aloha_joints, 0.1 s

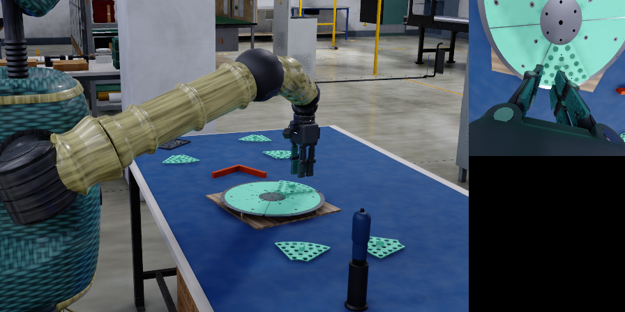R joints 110 -12 57 57 -51 -72 47, 824 297 96, 0 1 -100, -17 98 1, 24. Torso joints 504. Base. Camera 107 -1346 646, 28 92 -27, 96 -29 0
[1.927, -0.218, 0.986, 0.991, -0.882, -1.263, 0.818, 0.22, 0.504, 0.000, 0.000, 0.000]

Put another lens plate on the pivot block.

[1.955, -0.155, 0.963, 1.065, -0.874, -1.234, 0.864, 0.22, 0.503, 0.000, 0.000, 0.000]
